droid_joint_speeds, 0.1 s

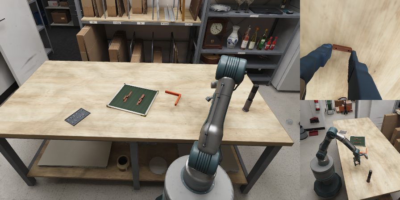R joints 22 23 114 9 31 61, 528 -182 43, 21 0 -98, 98 -1 21, 44. Torso joints 11. Base. Camera -471 240 926, 77 2 -63, 3 -100 1

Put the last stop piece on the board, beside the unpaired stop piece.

[-0.02, -0.01, 0.01, -0.02, -0.01, 0.03, 0.59, 0.000, 0.000, 0.041, 0.00]
